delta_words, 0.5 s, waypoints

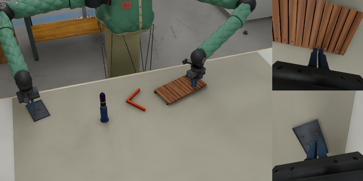R -574 1301 1271, 0 100 1, -90 1 -44, 6. L 355 1296 1460, 0 100 0, 83 0 56, 6. Base. Camera 1357, 0 68 74, 100 -1 0

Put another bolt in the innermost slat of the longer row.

R down 15 away 2 cw 1 open 2 L left 1 tipaway 0 close 6 B500500500
